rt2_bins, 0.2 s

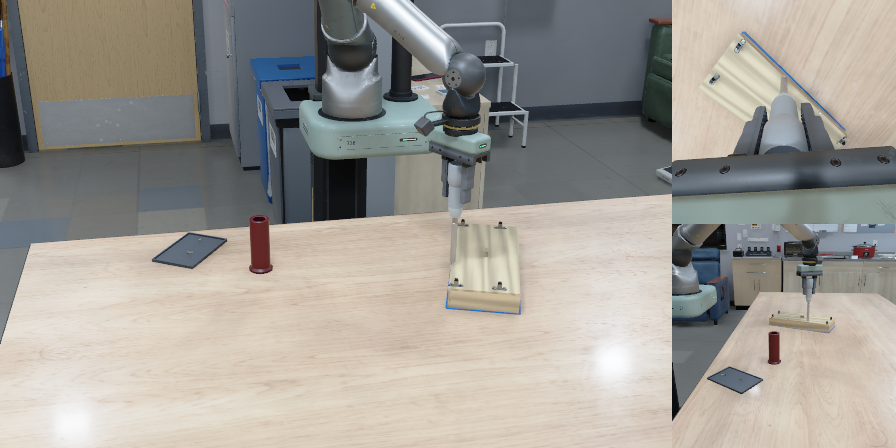R 596 84 187, 0 0 -100, -88 -47 0, 35. Base. Camera 2040 -421 771, -90 17 -39, 19 98 0

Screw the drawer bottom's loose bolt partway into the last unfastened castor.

0 130 128 129 128 127 168 252 128 128 128
